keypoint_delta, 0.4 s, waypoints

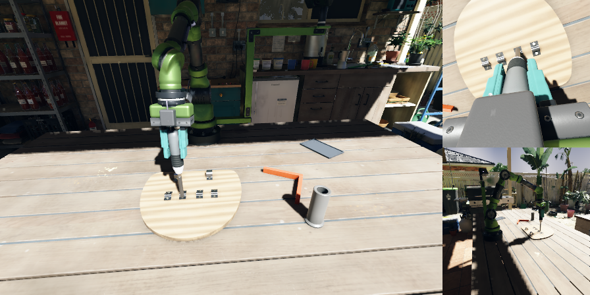R -122 253 457, -1 99 -17, -100 0 7, 32. Camera 422, -1 47 88, 100 2 0

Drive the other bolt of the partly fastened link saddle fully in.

R499499500471500503533500497
